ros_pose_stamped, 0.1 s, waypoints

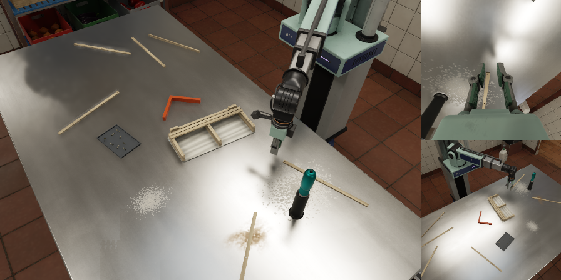R 556 312 53, -2 -3 -100, -89 -46 3, 25. Base. Camera 1202 821 987, -38 -54 -75, -82 58 0
pose: {position: {x: 0.5560, y: 0.3116, z: 0.0533}, orientation: {x: 0.855, y: -0.518, z: -0.002, w: 0.018}}
gripper: {position: 0.0248}
base: {forward: 0.0000, left: 0.0000, turn_left: 0.000}

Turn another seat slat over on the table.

pose: {position: {x: 0.5454, y: 0.3449, z: 0.0484}, orientation: {x: 0.817, y: -0.577, z: 0.002, w: 0.001}}
base: {forward: 0.0000, left: 0.0006, turn_left: 0.000}
